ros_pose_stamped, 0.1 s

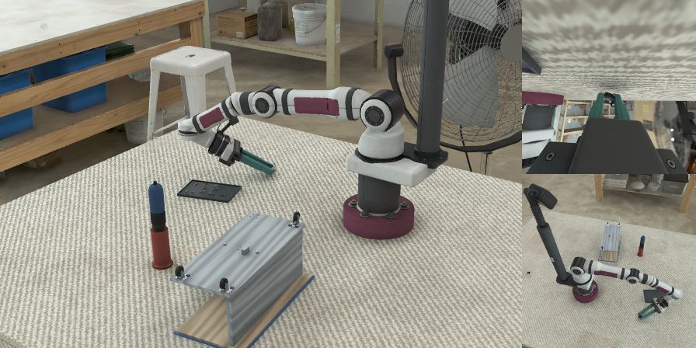R -72 -388 24, -54 67 -50, -79 -61 2, 19. Camera 1475 824 887, -71 -57 -41, -61 79 -3
pose: {position: {x: -0.0715, y: -0.3884, z: 0.0238}, orientation: {x: -0.777, y: 0.386, z: 0.451, w: 0.210}}
gripper: {position: 0.0189}

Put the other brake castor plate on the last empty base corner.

pose: {position: {x: -0.0497, y: -0.3877, z: 0.0417}, orientation: {x: -0.754, y: 0.437, z: 0.455, w: 0.182}}
gripper: {position: 0.0005}
